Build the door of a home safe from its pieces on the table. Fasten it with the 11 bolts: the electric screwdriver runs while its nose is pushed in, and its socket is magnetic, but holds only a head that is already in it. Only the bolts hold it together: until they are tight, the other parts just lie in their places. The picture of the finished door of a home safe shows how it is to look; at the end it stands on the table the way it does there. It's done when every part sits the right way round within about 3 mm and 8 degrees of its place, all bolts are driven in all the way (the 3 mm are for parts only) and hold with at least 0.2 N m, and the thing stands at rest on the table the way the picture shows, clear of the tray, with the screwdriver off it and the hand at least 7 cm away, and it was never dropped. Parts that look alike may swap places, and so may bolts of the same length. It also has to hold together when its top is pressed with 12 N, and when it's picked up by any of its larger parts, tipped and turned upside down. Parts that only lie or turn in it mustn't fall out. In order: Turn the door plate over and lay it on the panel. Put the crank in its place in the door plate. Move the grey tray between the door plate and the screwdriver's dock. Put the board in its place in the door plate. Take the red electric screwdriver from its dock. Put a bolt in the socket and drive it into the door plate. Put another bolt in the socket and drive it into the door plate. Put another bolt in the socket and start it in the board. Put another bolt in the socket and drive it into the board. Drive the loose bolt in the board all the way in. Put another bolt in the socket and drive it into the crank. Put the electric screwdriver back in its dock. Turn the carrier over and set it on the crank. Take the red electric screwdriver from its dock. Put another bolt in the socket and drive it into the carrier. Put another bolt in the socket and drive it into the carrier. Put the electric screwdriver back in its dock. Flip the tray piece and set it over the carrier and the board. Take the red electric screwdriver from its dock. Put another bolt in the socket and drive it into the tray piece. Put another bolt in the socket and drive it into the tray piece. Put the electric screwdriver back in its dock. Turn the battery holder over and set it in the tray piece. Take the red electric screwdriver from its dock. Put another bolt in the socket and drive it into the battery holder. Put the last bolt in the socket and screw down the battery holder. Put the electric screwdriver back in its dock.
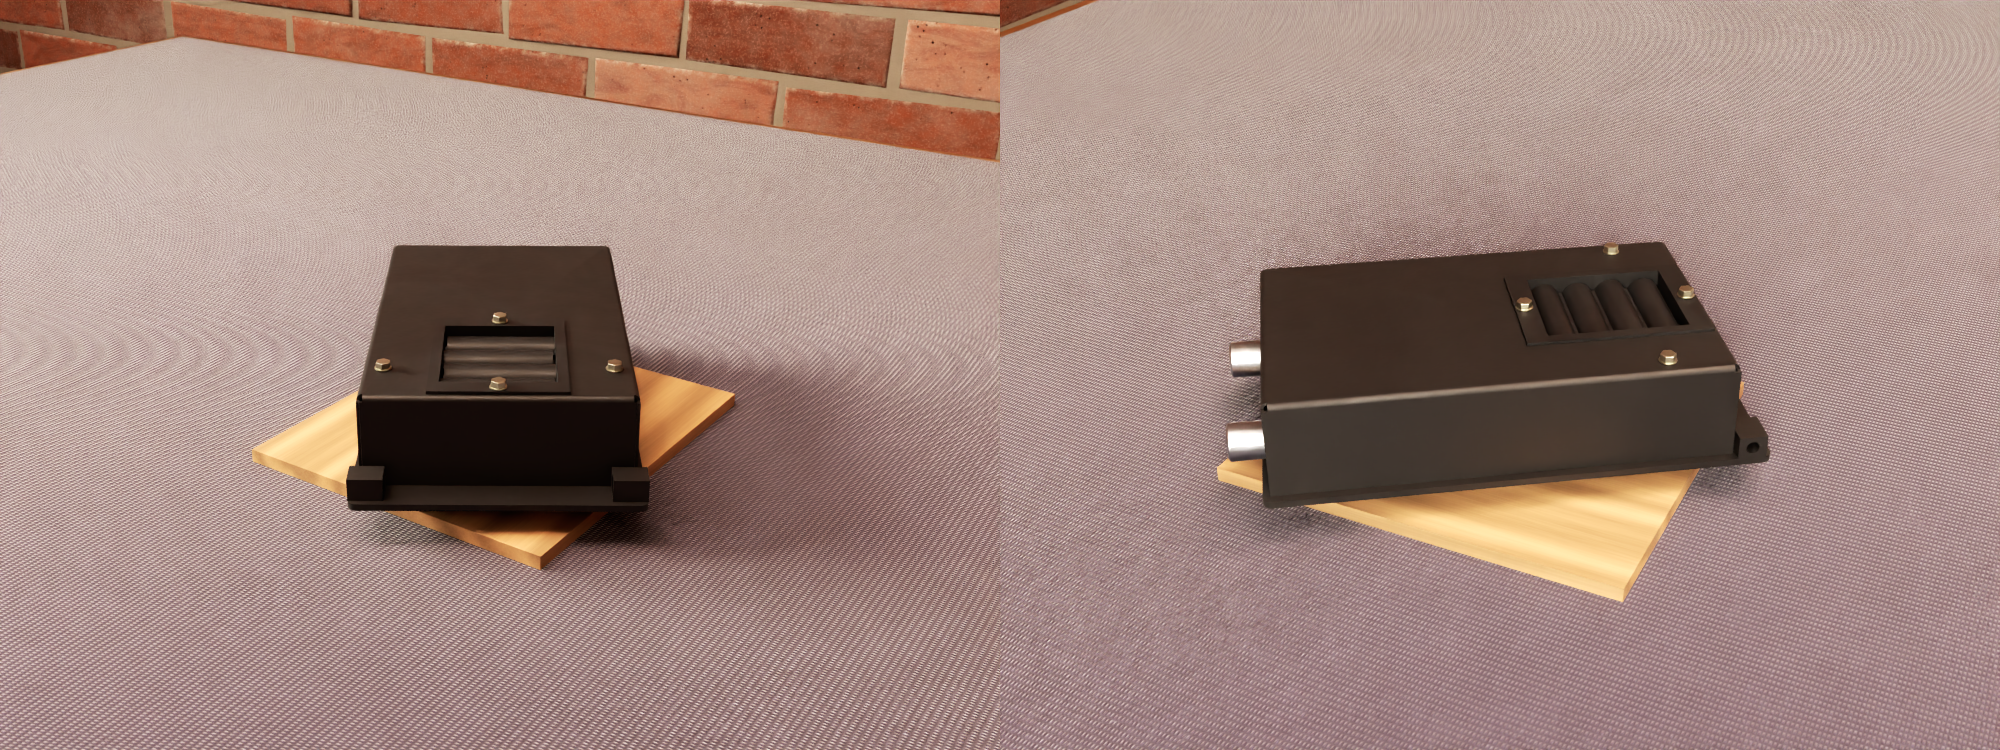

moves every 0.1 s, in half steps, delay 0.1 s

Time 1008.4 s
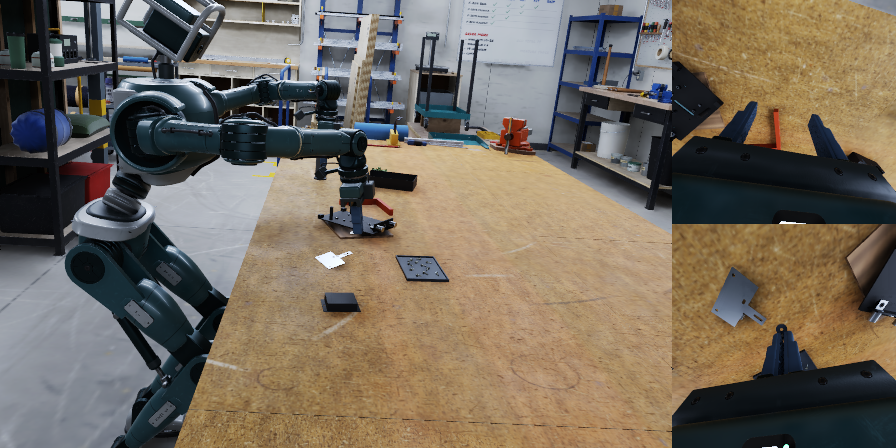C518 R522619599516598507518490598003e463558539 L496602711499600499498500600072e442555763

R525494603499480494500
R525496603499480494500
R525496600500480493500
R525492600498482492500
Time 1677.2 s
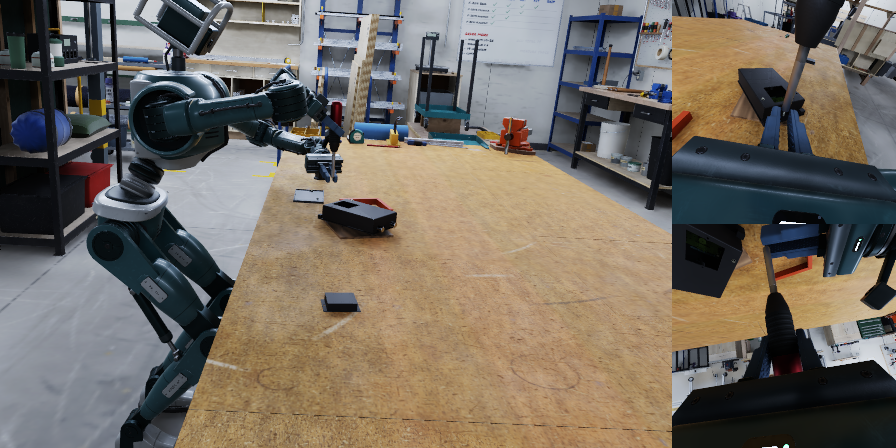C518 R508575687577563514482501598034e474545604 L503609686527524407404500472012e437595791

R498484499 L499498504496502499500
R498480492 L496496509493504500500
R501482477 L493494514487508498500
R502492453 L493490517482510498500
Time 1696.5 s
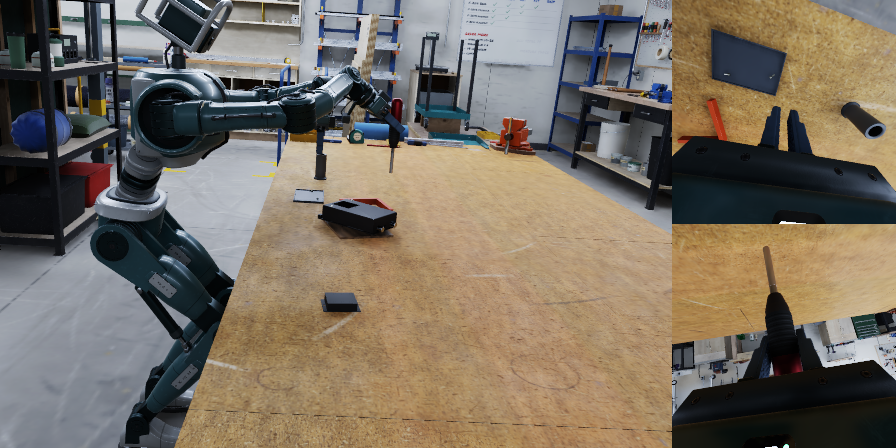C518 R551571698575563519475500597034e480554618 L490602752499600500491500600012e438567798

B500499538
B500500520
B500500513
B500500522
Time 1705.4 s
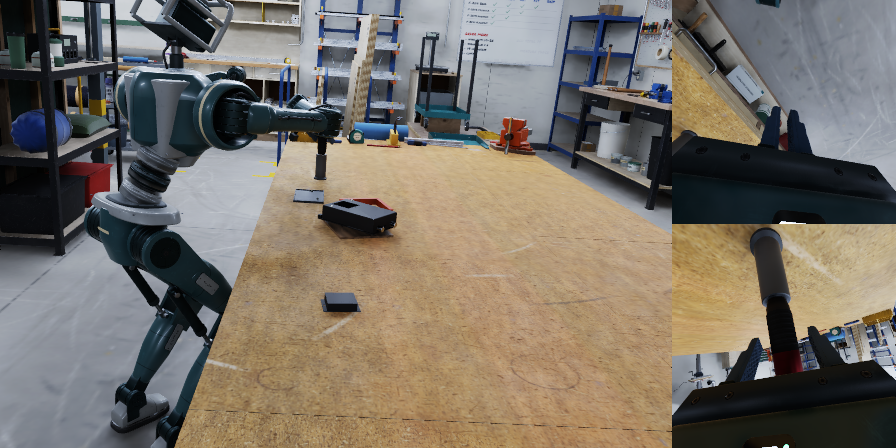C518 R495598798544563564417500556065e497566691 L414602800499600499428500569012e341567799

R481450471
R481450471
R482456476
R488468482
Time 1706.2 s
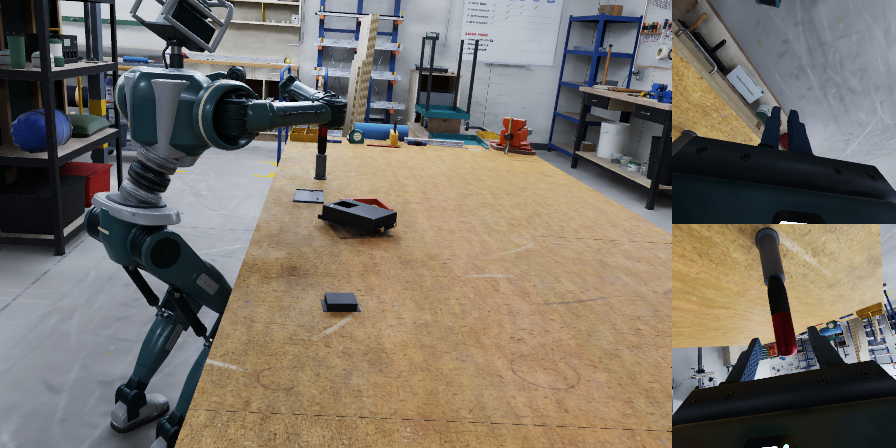C518 R489584790544563564417500556065e500559688 L414602800499600499428500569012e341567799

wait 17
R501500498
R507502490501502503500
R513506480500506507510
R527510463498510513500
R541516446499514519500
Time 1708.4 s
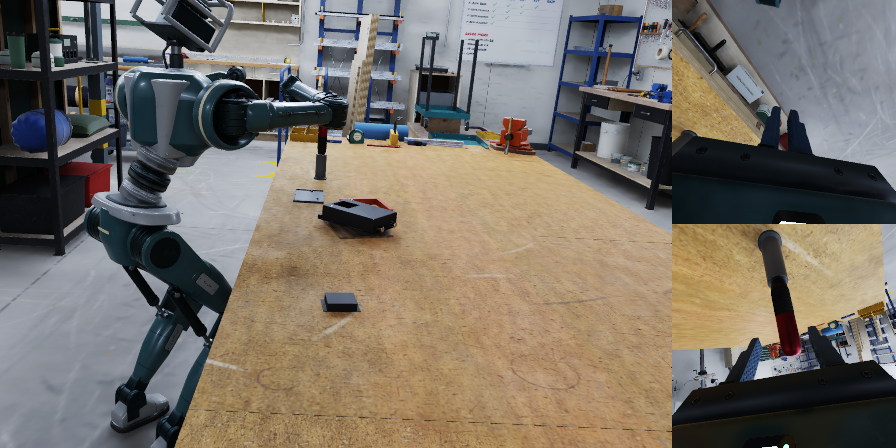C518 R490585788544564564418498558070e501560686 L414602800499600499428500569012e341567799

R550522428499516523500
R555526417498520528500
R558526416497522527500
R559526419498522525500
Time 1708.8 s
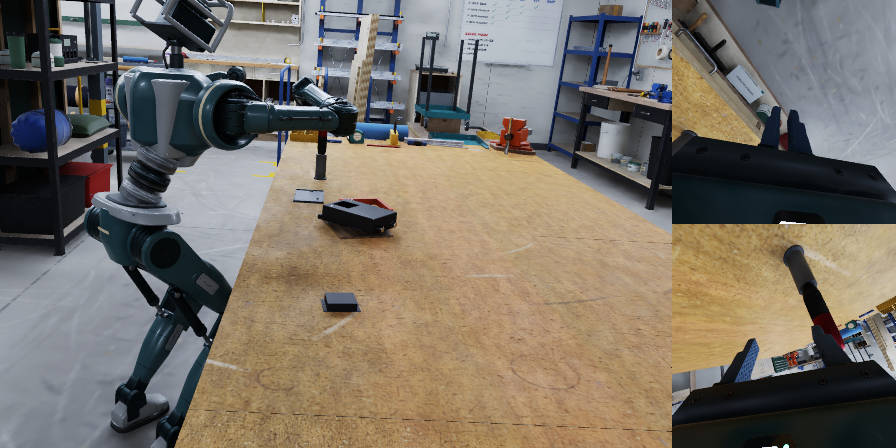C518 R502590770539572557429484569075e510564669 L414602800500600499428500569012e341567798

R559526419498524525500
R560526417497524527500
R562528414495524526500
R561528411495526526500
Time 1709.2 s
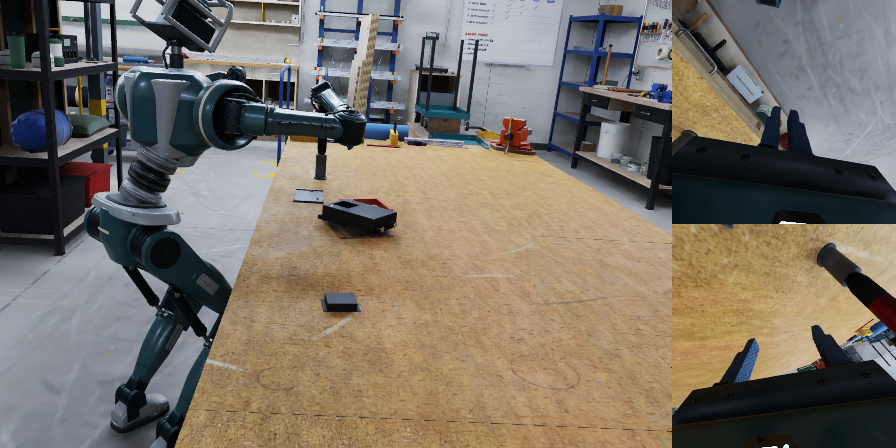C518 R513594755534579550444474579075e513566656 L414602800500600499428500569012e341567798

R559526414494526523500
R557524418494526523500
R558524416494526523500
R563522409493528522500
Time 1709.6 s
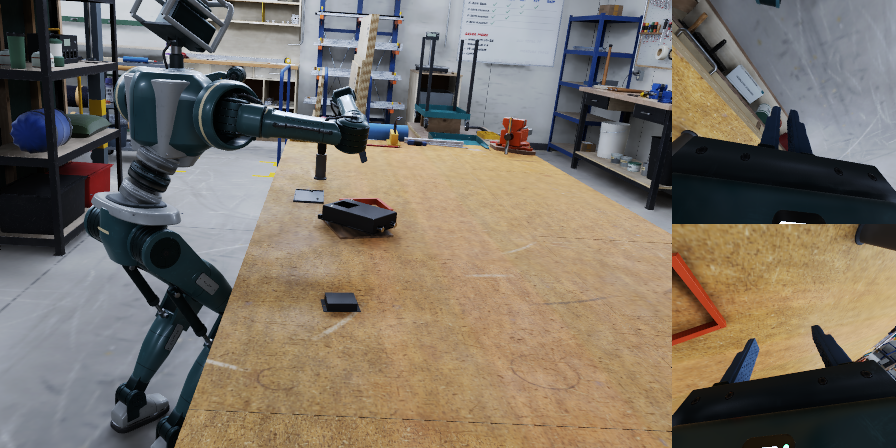C518 R528601734527587540469469590075e514568636 L413602800500600499428500569012e341567799

R561524408492528519500
R557526411492528519500
R555522414492528519500
R556518415492528519500
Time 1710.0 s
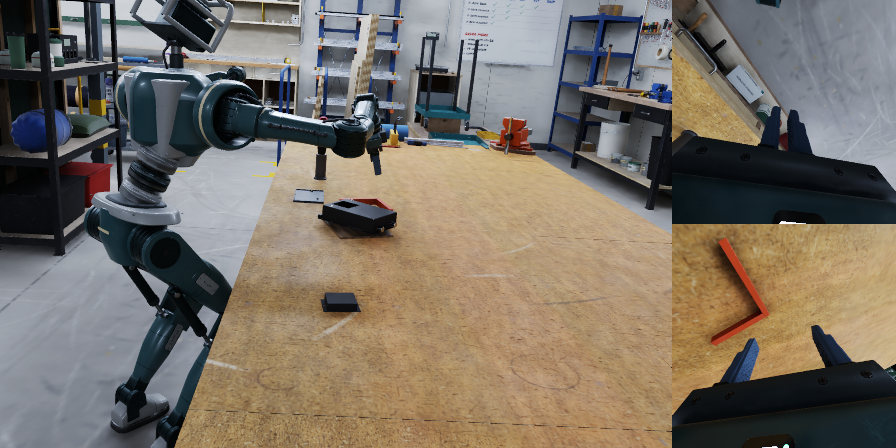C518 R539605716522592531490470595075e512568626 L414602800500600499428500569012e341567798

R555520414491528518500
R556524412492530516500
R559526412490532515500
R560526410489532517500
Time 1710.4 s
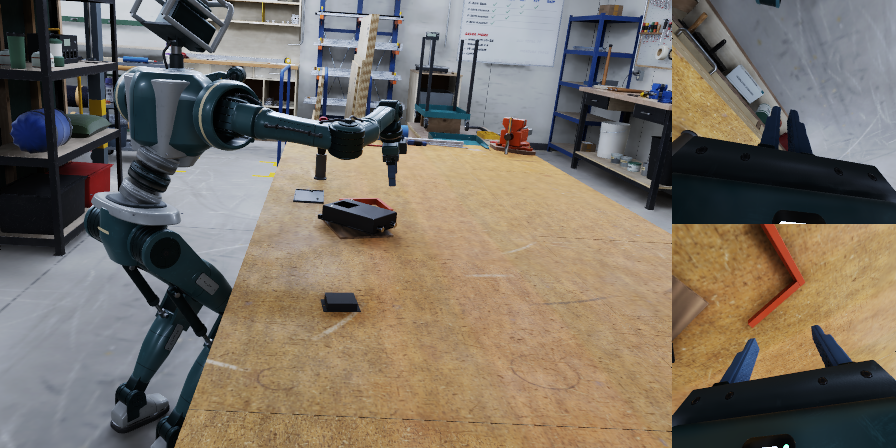C518 R553611695514597521518477596075e510568617 L414602800500600499428500569012e341567799

R559524414488530514500
R557520418489528512500
R558520413488530511500
R559522412488530511500
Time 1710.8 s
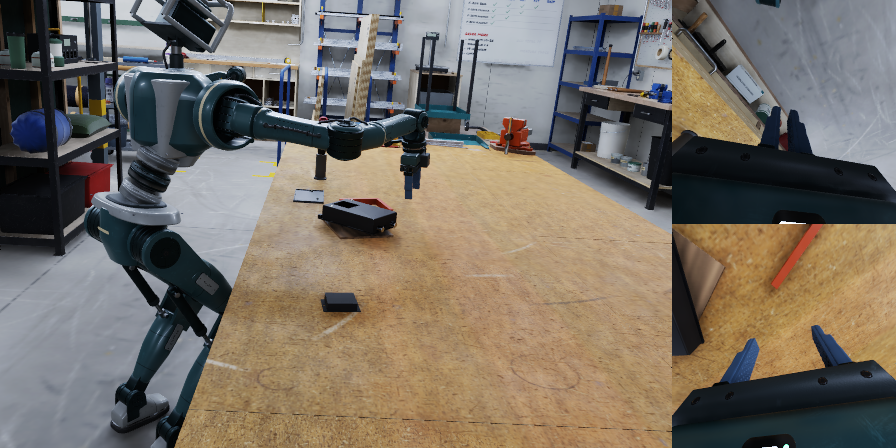C518 R565615679507599511539487591075e510568617 L414602800500600499428500569012e341567799

R552520422489526509500
R543518435490524508500
R531512453492518504500
R520506470493510503500
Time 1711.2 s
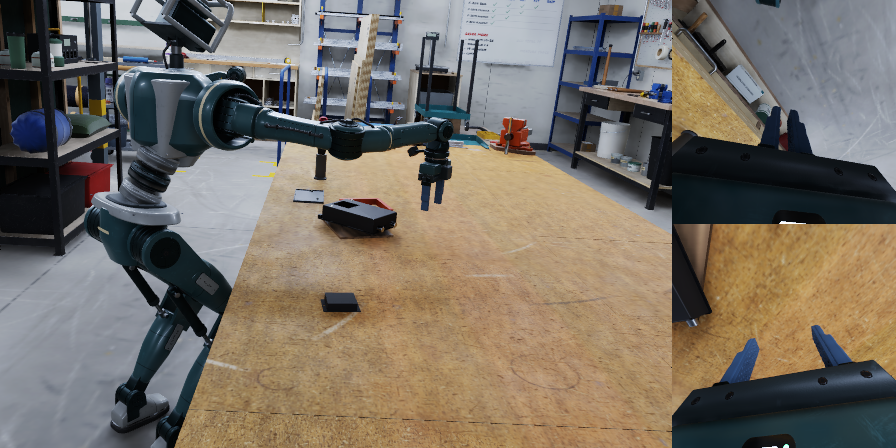C518 R576620661501600503558497582075e511568621 L414602800500600499428500569012e341567799

R513502484
R505502496498502499500
R500500500
hold
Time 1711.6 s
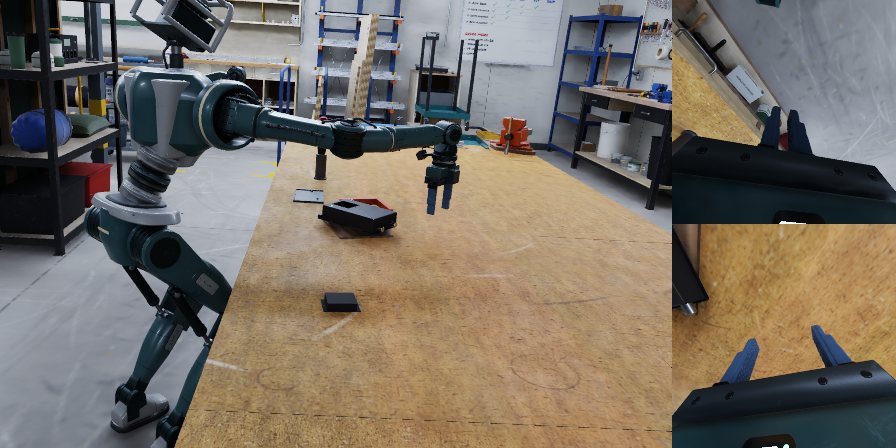C518 R579621657499600500562500579075e512568623 L414602800499600499428500569012e341567799

hold
hold
B500500496
B500500483
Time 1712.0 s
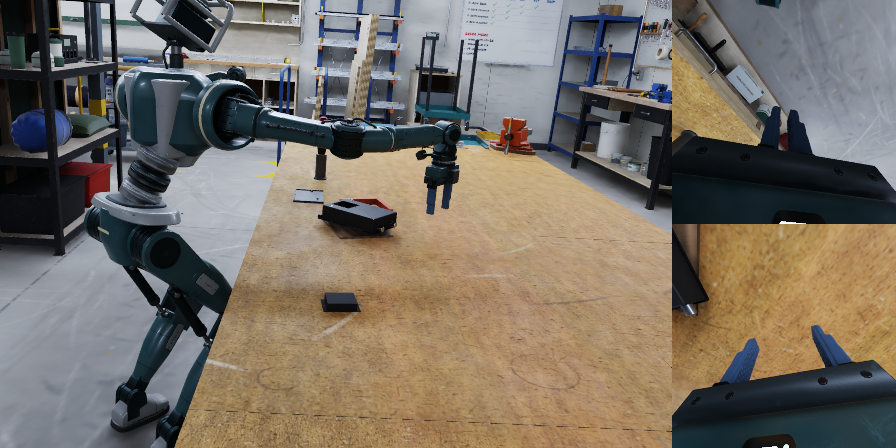C518 R579620656500600500562500578075e511568623 L414602800499600499428500569012e342567799

B499499465
B499499453
B499499453
B499499465
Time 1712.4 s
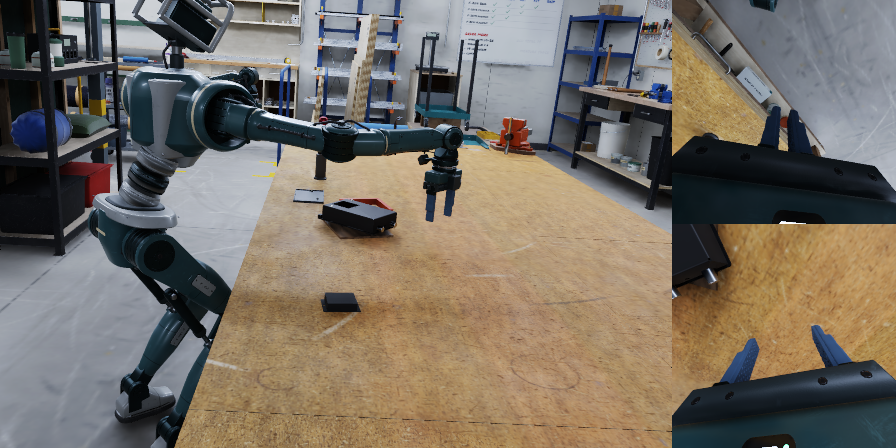C518 R576620636500600500570500571075e506568612 L427602795499600499436500576012e353567802

B500499483
B500500487
B500500475
B499499459
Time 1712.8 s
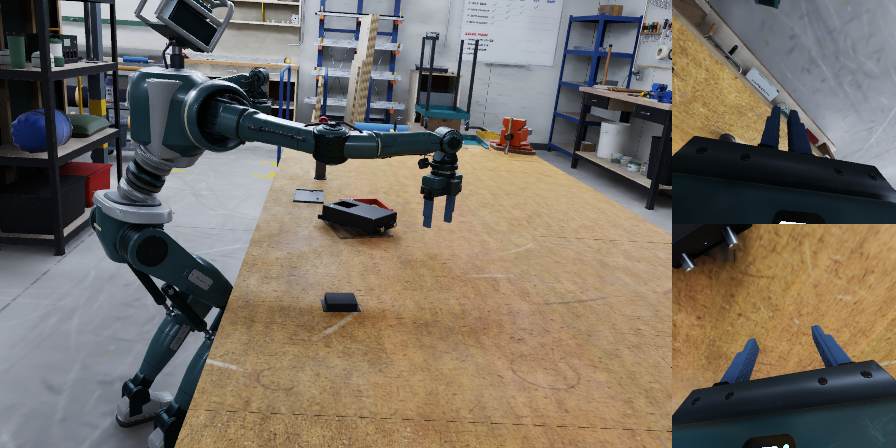C518 R573620623500600500575500567075e501568602 L435602793499600499441500581012e363567804

B499499452
B499499456
B500499471
B500499486
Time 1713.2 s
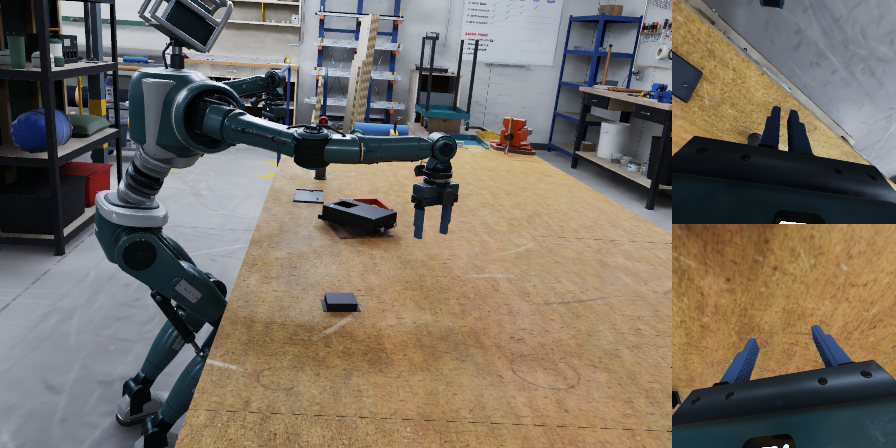C518 R565620598500600500583500556075e491568588 L451602784499600499452500588012e380567805

B500500484
B499499469
B499499455
B499499452
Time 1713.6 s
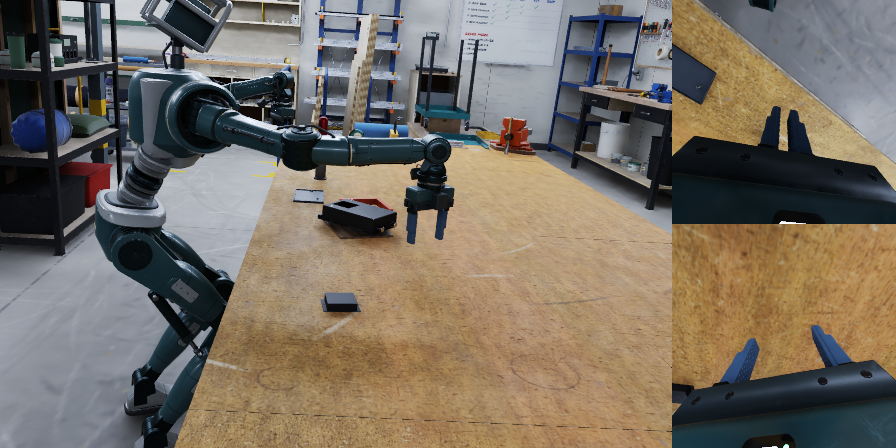C518 R559620585500600500587500550075e486568581 L459602779499600499458500591012e389567805

B500499461
B500499478
B500500487
B500500479
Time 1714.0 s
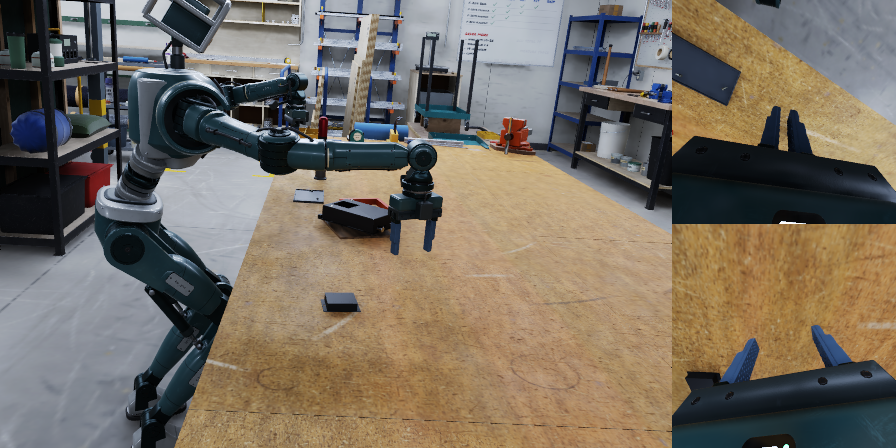C518 R549620567500600500591500541075e474568569 L469602770499600500468500595012e405567803

B500499463
B500498452
B499498454
B499499468
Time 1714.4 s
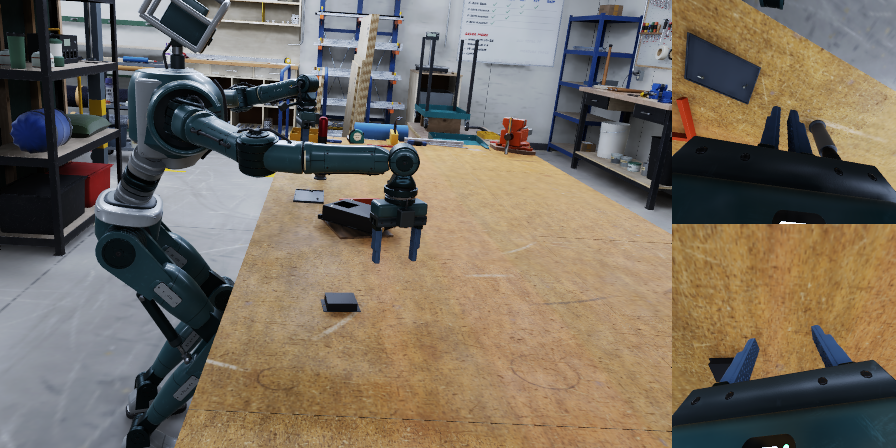C518 R536621549500600500595500530075e464568561 L480602760499600500479500598012e417567801

B500500485
B500500486
B500499471
B500499456
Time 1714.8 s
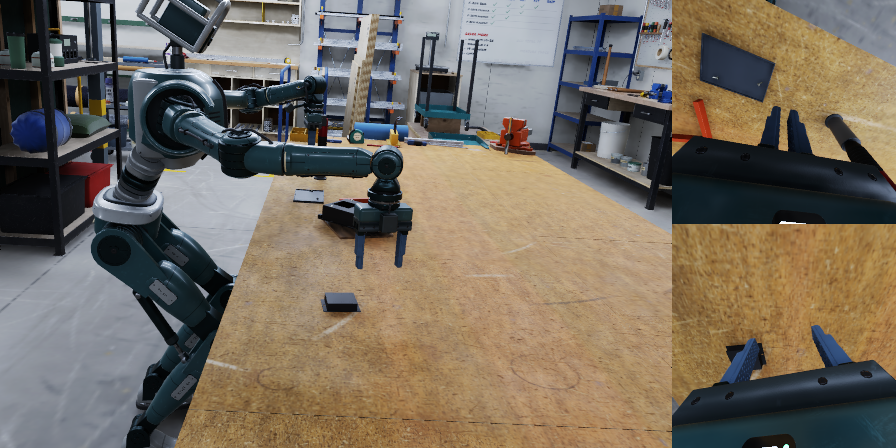C518 R528620540500600500597500524075e456568555 L485602754499600500485500599012e426567798

B500499452
B500499460
B500499477
hold
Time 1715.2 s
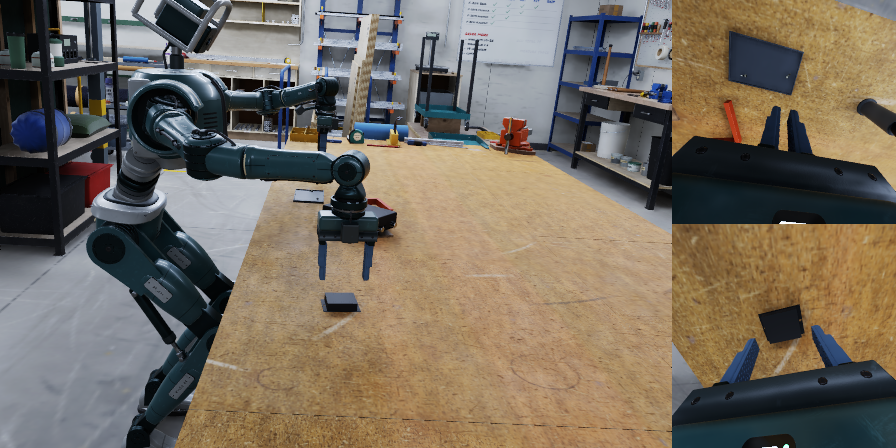C518 R510620522500600500599500511075e440568547 L495602740499600500498500600012e443567791

hold
hold
hold
hold
hold
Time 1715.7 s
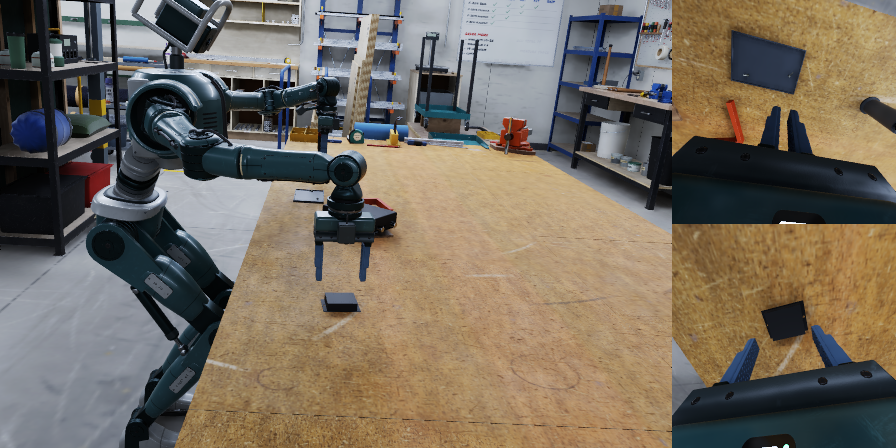C518 R510620522500600500599500511075e439568546 L495602740499600500498500600012e444567790

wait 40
R500502500
R501508503
R501518506500498500500
R503528507500496500500
R503532507502496501500
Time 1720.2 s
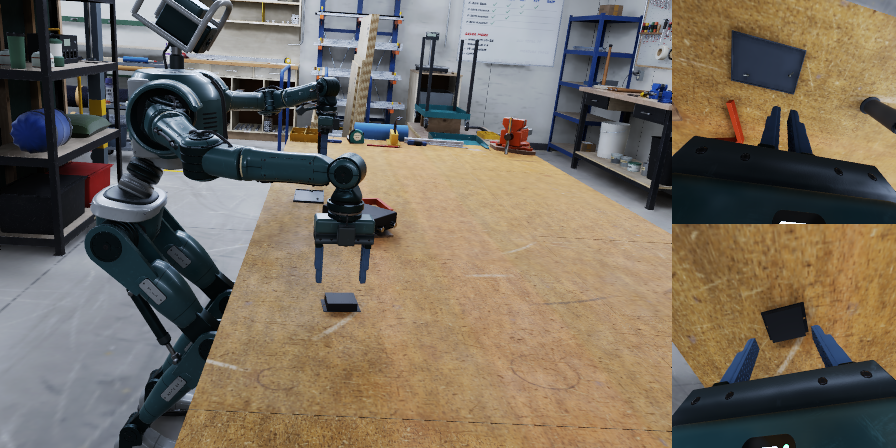C518 R510623523500600500599500512075e439570546 L495602740499600500498500600012e444567790

R502524504
R502516501
hold
hold
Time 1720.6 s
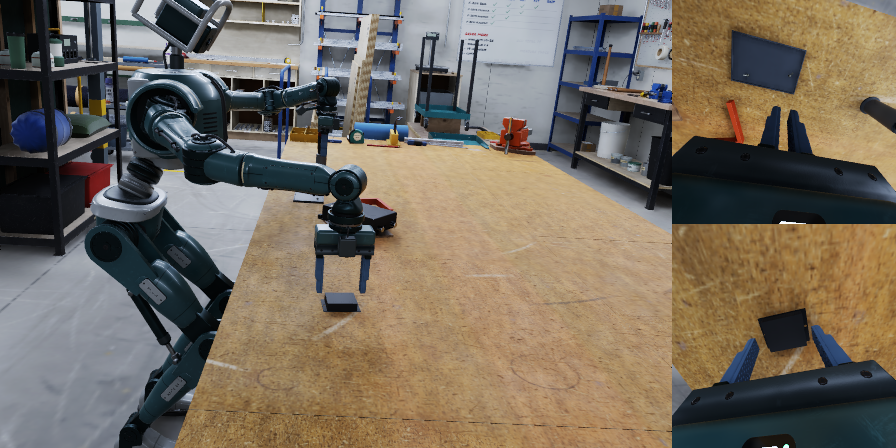C518 R510628523499600501599501513075e439571547 L495602740499600500498500600012e444567790

hold
R500500500
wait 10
R500502500
R501506498498500499500
R501510498
R501510498
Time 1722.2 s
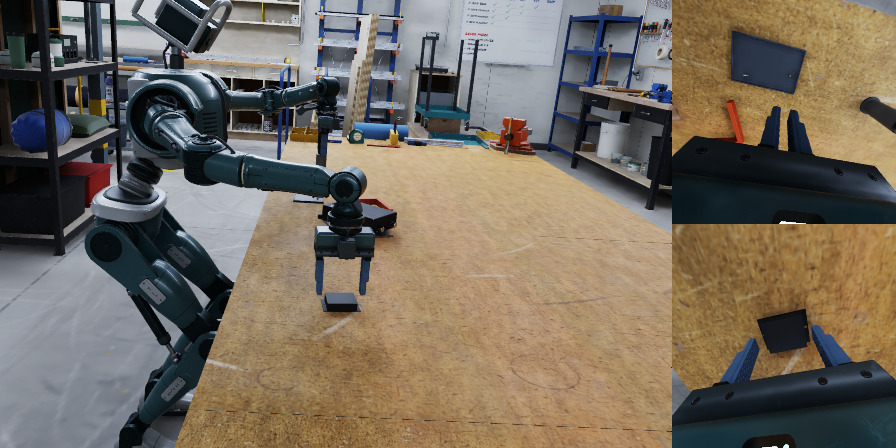C518 R511629523500600500599500513075e439571547 L495602740499600500498500600012e444567790

R500510500
R500510500
R500510500
R500508500
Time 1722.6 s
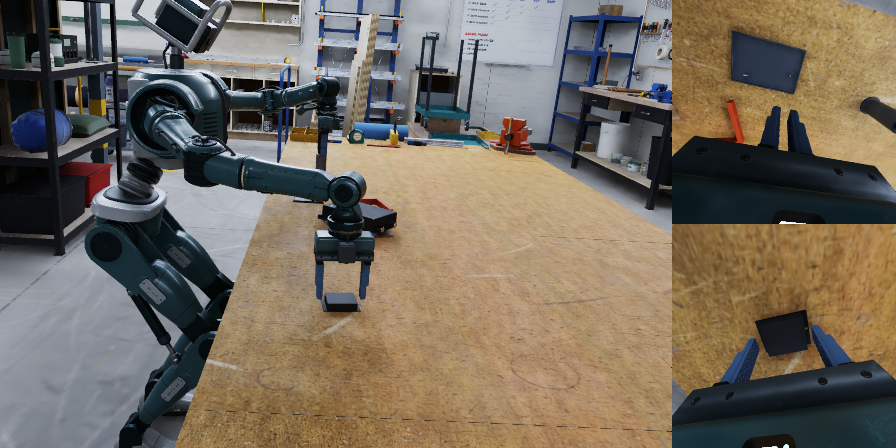C518 R511631523500600500599500513075e439572547 L495602740499600500498500600012e444567790

R500508500
R500508500
R500506500
hold
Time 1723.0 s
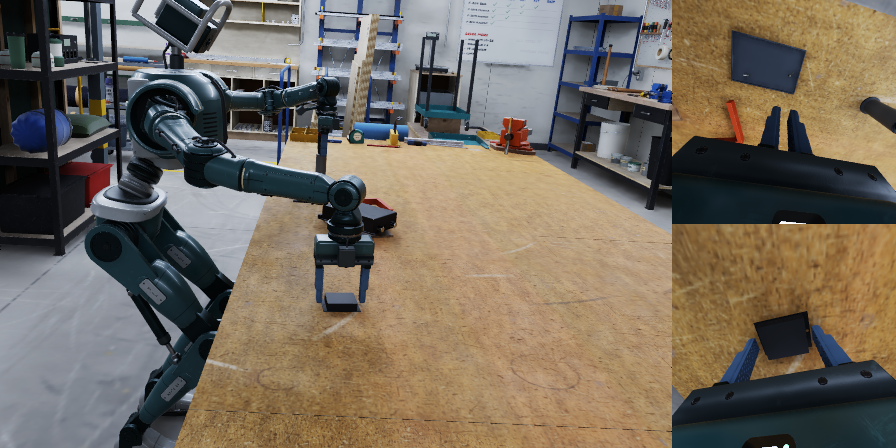C518 R511633523500600500599500513075e439572547 L495602740499600500498500600012e444567790

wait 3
R500500500500500500460
R500500500500500500460
R500500500500500500460
R500500500500500500460
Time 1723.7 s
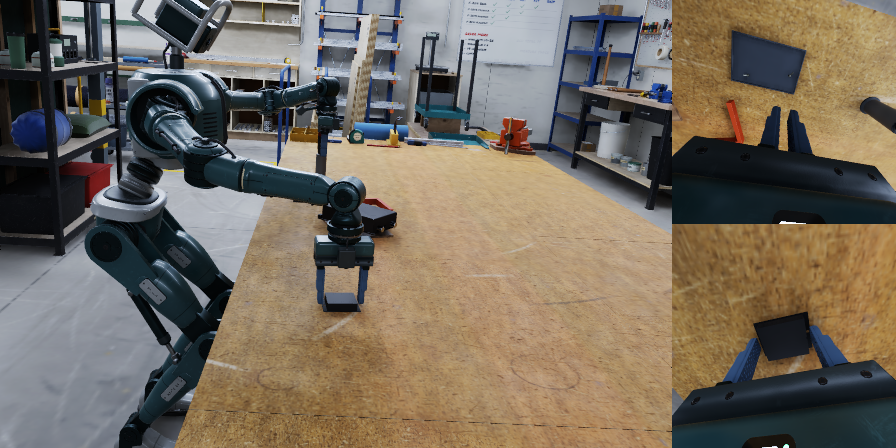C518 R511633523500600500599500513061e439573547 L495602740499600500498500600012e444567790

R500500500500500500460
R500500500500500500490
R500500500500500500490
R500500500500500500490
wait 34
R500496500
R500488500
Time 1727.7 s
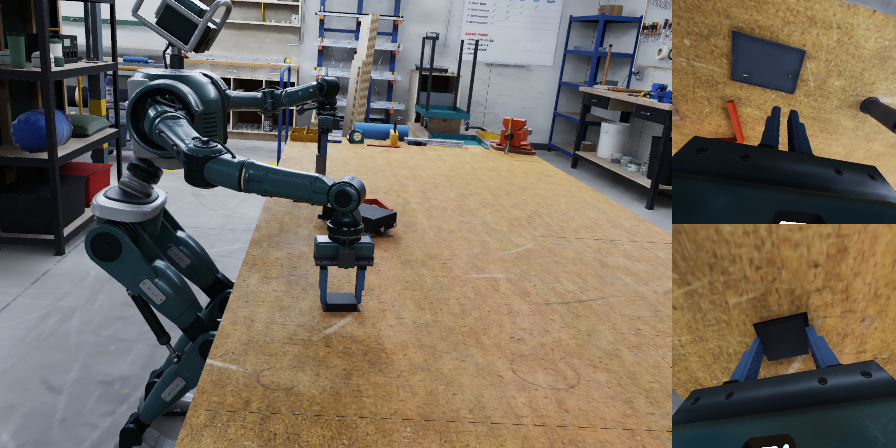C518 R511633523500600500599500513058e439573547 L495602740499600500498500600012e444567790

R501476503
R500462507503498499500
R498454521507496500500
R498452542513494499500
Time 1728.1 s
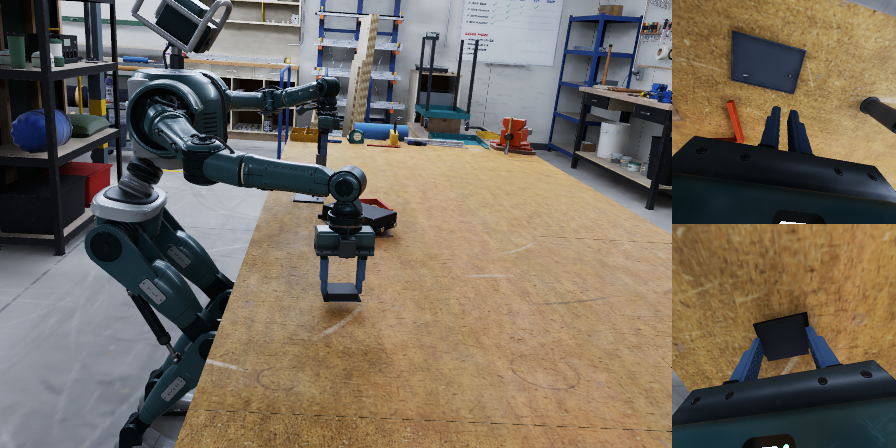C518 R511627524500600501599500514058e439571547 L495602740499600500498500600012e444567790

R497456565520492499500 L501500498498498499500
R494466585526490501500 L501498496496494499500
R491472600529488500500 L499496487489484502540
R486472611533486498500 L499494476481472504540
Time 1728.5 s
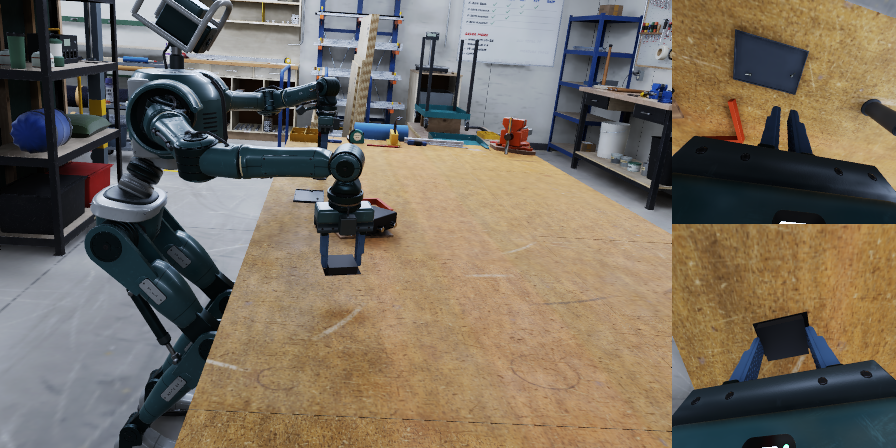C518 R510618540500599517598496521058e436569545 L496601739499600497495503600012e444567790

R485472617535486497500 L501492467475460505540
R486474618537486496500 L499488461468452508540
R487476617535486494500 L499486458463446512539
R489476610534488496500 L500486457461444515500
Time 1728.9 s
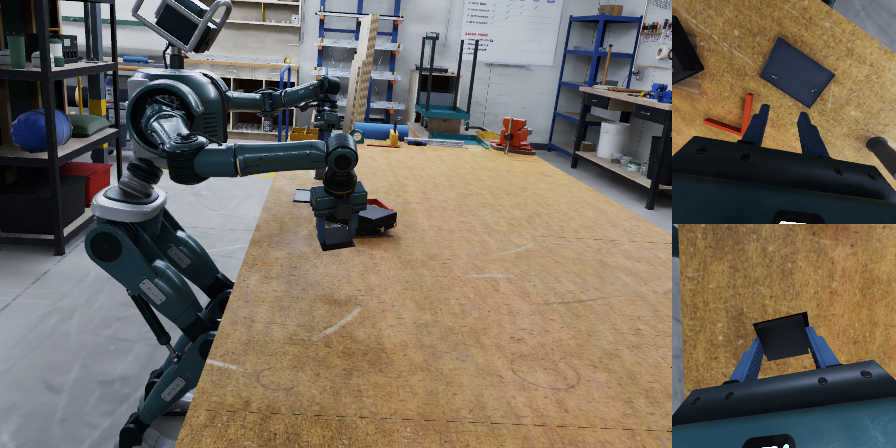C518 R507612565500591541595487529058e432570543 L495599731498597476464522591045e443569791

R490474609534488496500 L500484452460444521500
R491474612533488493500 L502484451461446527500
R490472613534490492500e497506501 L502482451461448529500
R491470612537490491500 L500482452459450533500
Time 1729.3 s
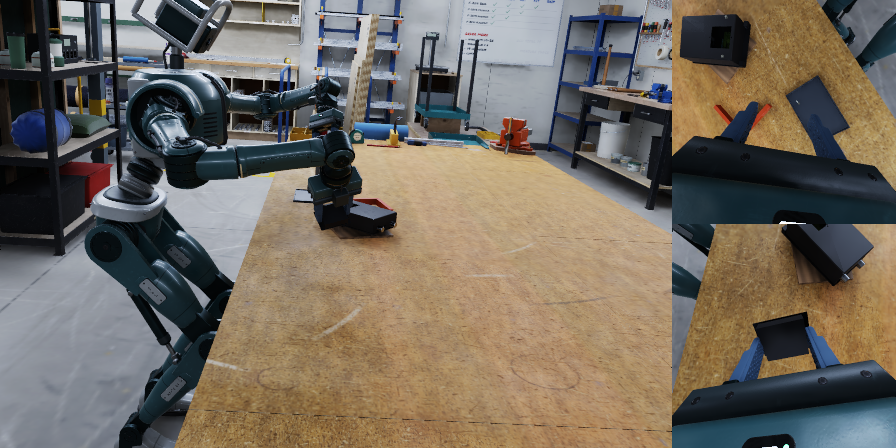C518 R504605592499577564591474533058e431572543 L496595719499584445422534553070e439572793

R493468608535490490500 L500484457460452536500
R493470604533490491500 L502484458463456538500
R493468601533492491500 L502482458463462541500
R493466604534492489500 L500480457461464544500
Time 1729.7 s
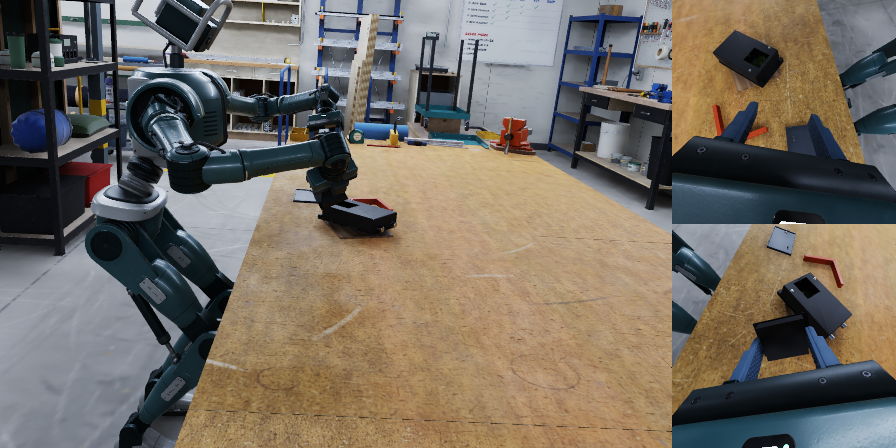C518 R502598615499559581586459531058e433576544 L496591710500564423403518515070e437575794

R491466607535492487500e518522512 L499480458459466547500
R487468609535494487500 L499480458460470550500e492518502
R488468605534496489500 L500478460460474553500
R487468602534496489500 L499478461460478553500
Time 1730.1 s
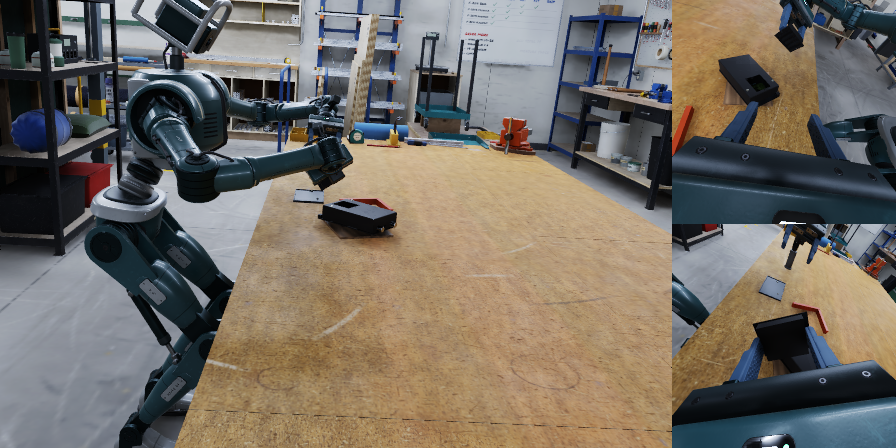C518 R500592636498539592581446524058e436580547 L496587702500541409401486494070e435579794

R487470599532496488500 L498480463463482552500
R487468602533496486500 L499478461462486554500
R489468596532498488500 L500480460464490551500
R492472584528498490500 L503484459470494542500
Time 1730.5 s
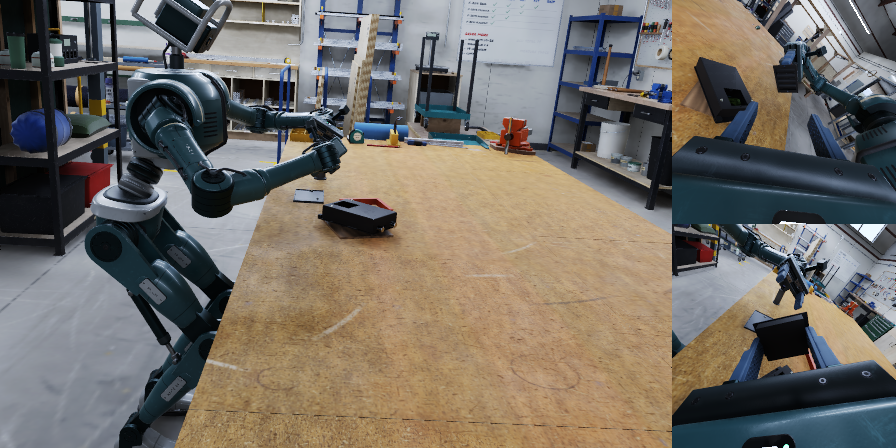C518 R497585658498515599575435512058e442589554 L496583693501514401416446492070e435584792

R495476566523498491500 L501488455477496531500
R497484544514500493500 L499492454488498518500
R498492528508500496500 L499496454494500508500
L500498460
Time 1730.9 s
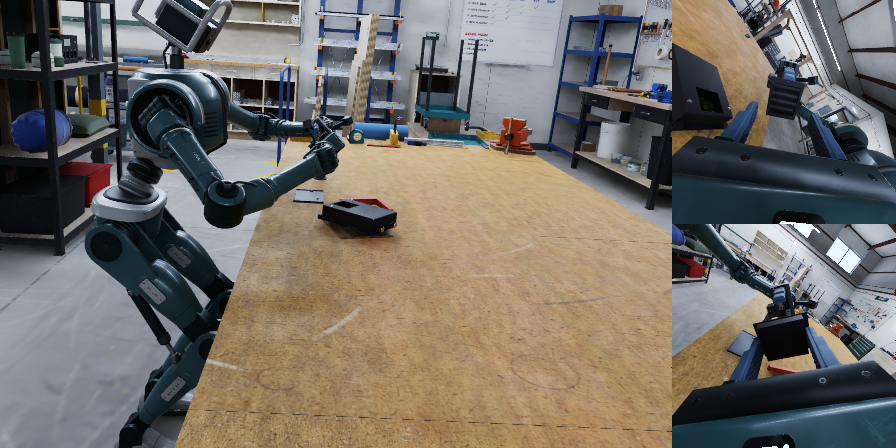C518 R496580672497501600570429502058e447598563 L496580682502499400430429499070e440590787

L501502469
L502500479
L502500487
hold
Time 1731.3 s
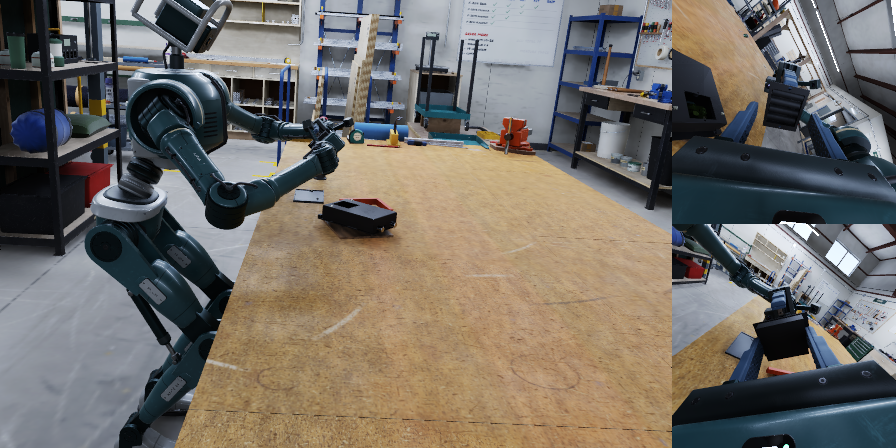C518 R496580672497501600570429502058e447598563 L496580677502499400430429499070e442591784

hold
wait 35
L498500499
L499500494
L498500492
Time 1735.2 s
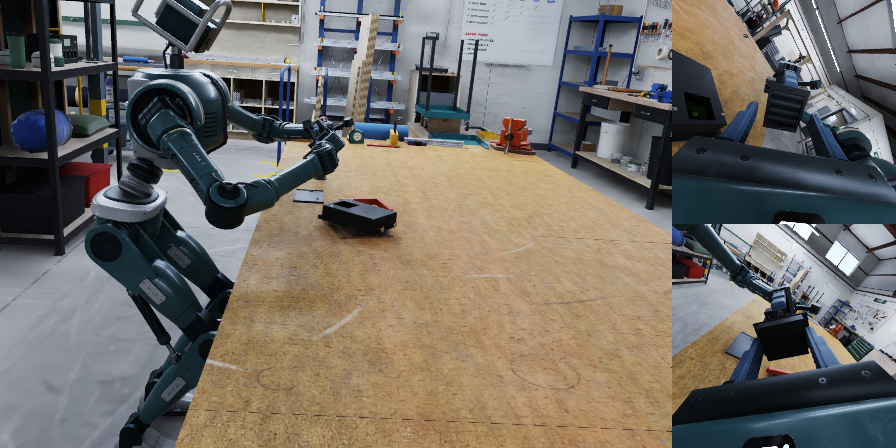C518 R496580672497501600571429502058e447598563 L496581677502499400429429499070e443591784

L497500491500498500500
L498500489
L498500489
L501500488
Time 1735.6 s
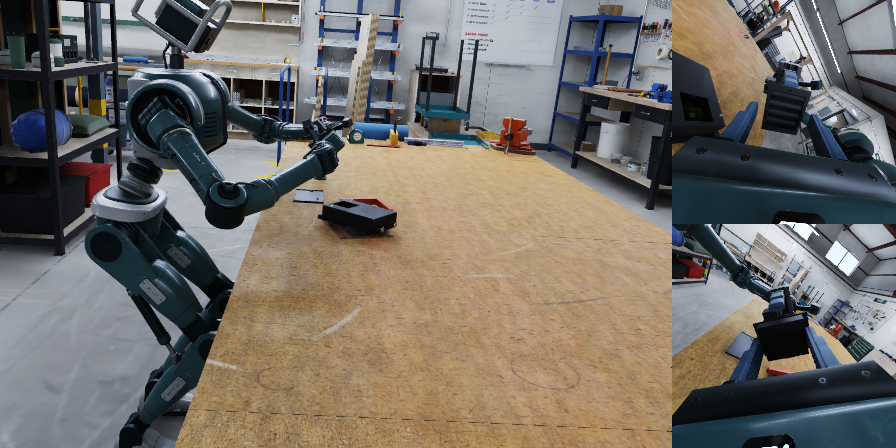C518 R496580672497501600571429502058e447598563 L496581674503499400429429498070e444591783

L501500488
L501500491
hold
hold
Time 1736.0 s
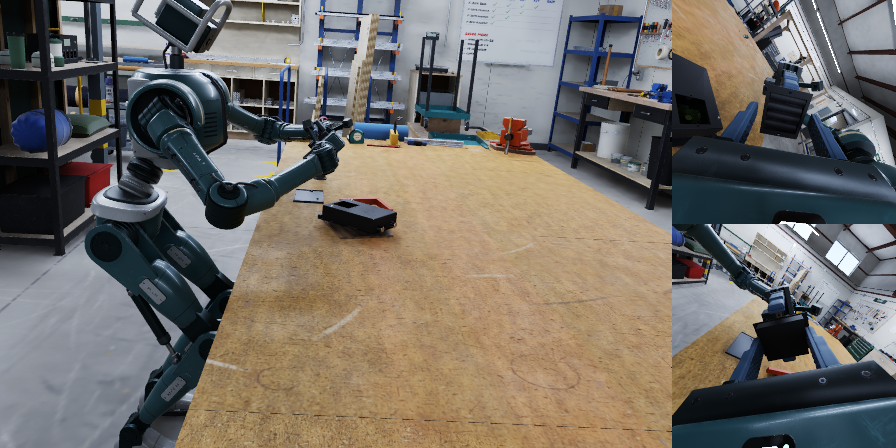C518 R496580672497501600571429502058e447598563 L496580672503499400429429498070e445591782

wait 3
L500500500498500499496
hold
L500502500500500500496
L500500500500500500496
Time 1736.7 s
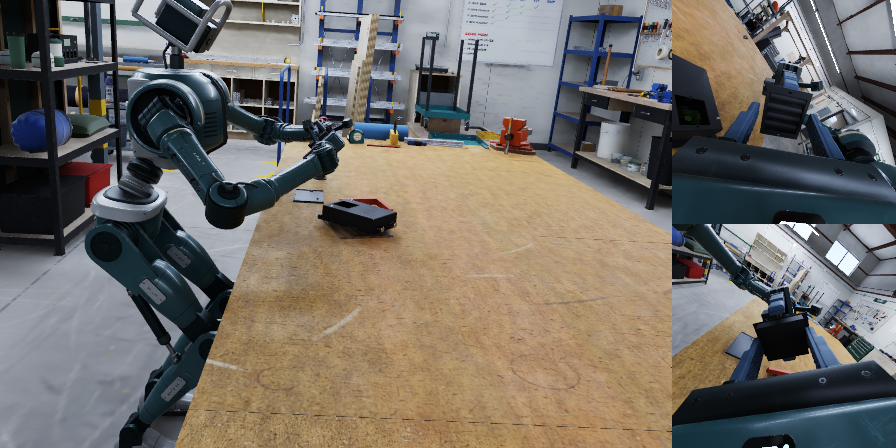C518 R496580672497501600571429502058e447598563 L496581673503499400429429499065e444592782

L500500500500500500496
L500500500500500500496
L500500500500500500496
L500500500500500500496
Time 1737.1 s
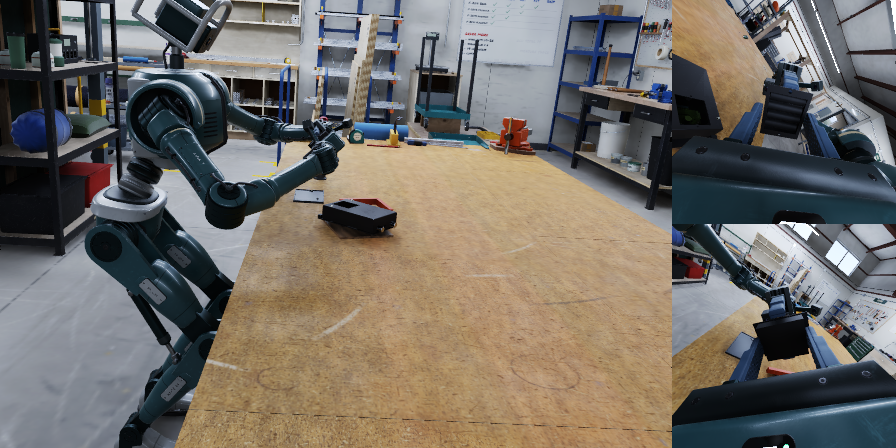C518 R496580672497501600571429502058e447598563 L496581673503499400429429499057e444592782

L500500500500500500496
L500500500500500500496
hold
L500500500500500500496
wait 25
R500500500500500500516
hold
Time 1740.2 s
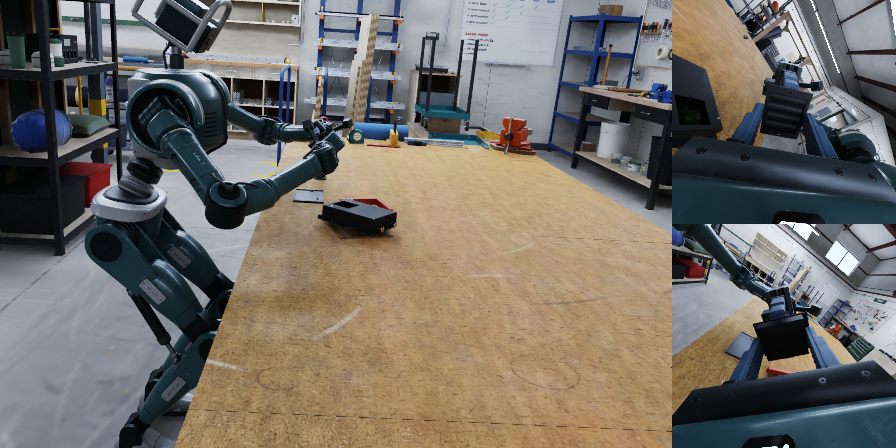C518 R496580672497501600571429502062e447598563 L496581673503499400429429499055e444592782

hold
hold
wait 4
R501500496
R500502486
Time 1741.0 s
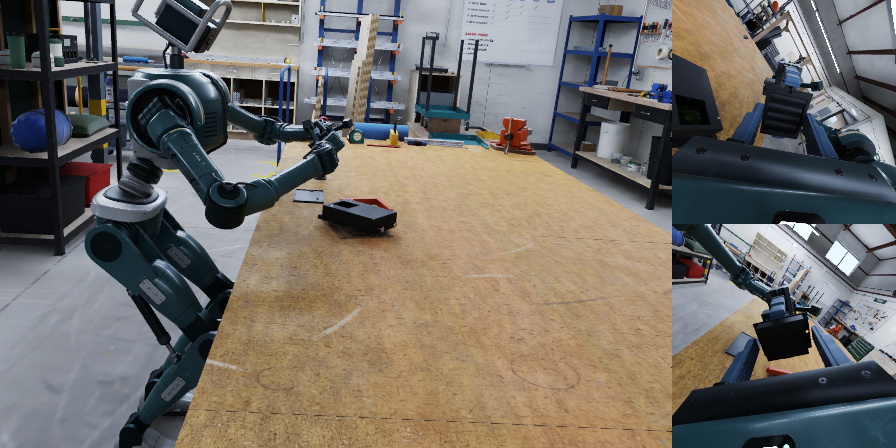C518 R496580672497501600571429502074e447598563 L496581673503499400429429499055e444592782

R501502474
R499500461 L501500503
R500500450498500499500e477486470 L500502507
R502506443489500495500 L501504513506502502500
